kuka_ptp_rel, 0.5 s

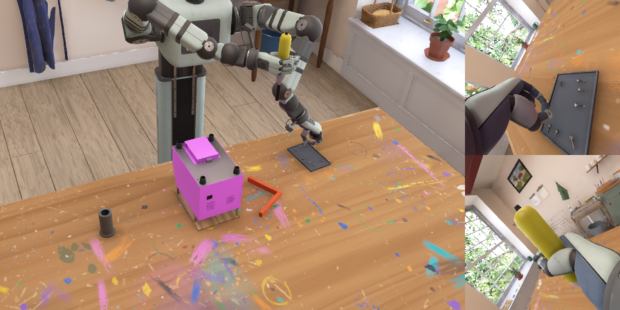R joints 132 10 46 97 -20 26 42, 557 153 480, 2 100 3, 100 -2 0, 0, tips 11 44 98, 18 41 104, 3 37 103, -10 36 100. L joints 109 22 28 106 66 20 57, 465 333 43, 2 5 -100, -41 -91 -5, 0, tips 15 -34 90, 16 -45 91, 6 -37 53, -9 -36 46. Torso joints 723. Base. Camera 1753 -579 1218, -71 32 -63, 37 93 7

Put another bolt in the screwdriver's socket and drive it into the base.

R: PTP_REL {A1 -0.02, A2 -0.04, A3 0.03, A4 -0.14, A5 0.06, A6 -0.09, A7 0.07}
R: GRIP(0.4)
R: SET_ring({ring_x -0.5, ring_y 0.3, ring_z 0.1})
L: PTP_REL {A1 7.69, A2 3.79, A3 -0.82, A4 8.11, A5 -2.72, A6 5.19, A7 -10.27}
